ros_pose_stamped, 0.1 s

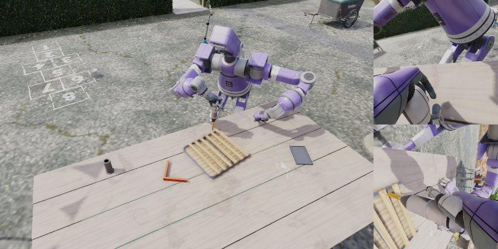R 513 78 207, 51 58 -64, -85 44 -28, 0, tips 71 93 79, 21 36 83, 5 38 73, -12 43 47. L 244 299 28, -30 6 -95, 19 98 0, 5, tips 18 -33 107, 18 -61 108, 6 -43 74, -10 -40 66. Base. Camera 1595 383 1063, -69 -33 -64, -43 90 -1
right_pose: {position: {x: 0.5125, y: 0.0784, z: 0.2072}, orientation: {x: -0.520, y: 0.742, z: 0.099, w: 0.412}}
right_gripper: {position: 0.0000}
right_thumb: {thumb_x: 0.0707, thumb_y: 0.0928, thumb_z: 0.0787}
right_index: {index_x: 0.0210, index_y: 0.0362, index_z: 0.0831}
right_middle: {middle_x: 0.0047, middle_y: 0.0381, middle_z: 0.0726}
right_ring: {ring_x: -0.0123, ring_y: 0.0426, ring_z: 0.0470}
left_pose: {position: {x: 0.2436, y: 0.2991, z: 0.0284}, orientation: {x: -0.093, y: -0.983, z: -0.014, w: 0.156}}
left_gripper: {position: 0.0046}
left_thumb: {thumb_x: 0.0177, thumb_y: -0.0327, thumb_z: 0.1068}
left_index: {index_x: 0.0181, index_y: -0.0612, index_z: 0.1081}
left_middle: {middle_x: 0.0060, middle_y: -0.0434, middle_z: 0.0743}
left_ring: {ring_x: -0.0100, ring_y: -0.0398, ring_z: 0.0665}
base: {forward: 0.0000, left: 0.0000, turn_left: 0.000}

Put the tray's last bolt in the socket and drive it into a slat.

right_pose: {position: {x: 0.5133, y: 0.0744, z: 0.2030}, orientation: {x: -0.521, y: 0.742, z: 0.098, w: 0.410}}
right_thumb: {thumb_x: 0.0646, thumb_y: 0.0954, thumb_z: 0.0807}
right_index: {index_x: 0.0210, index_y: 0.0345, index_z: 0.0764}
right_middle: {middle_x: 0.0054, middle_y: 0.0393, middle_z: 0.0658}
right_ring: {ring_x: -0.0131, ring_y: 0.0453, ring_z: 0.0464}
left_pose: {position: {x: 0.2435, y: 0.2989, z: 0.0285}, orientation: {x: -0.093, y: -0.983, z: -0.014, w: 0.156}}
left_gripper: {position: 0.0043}
left_thumb: {thumb_x: 0.0177, thumb_y: -0.0333, thumb_z: 0.1064}
left_index: {index_x: 0.0178, index_y: -0.0608, index_z: 0.1081}
left_middle: {middle_x: 0.0060, middle_y: -0.0434, middle_z: 0.0744}
left_ring: {ring_x: -0.0100, ring_y: -0.0398, ring_z: 0.0666}
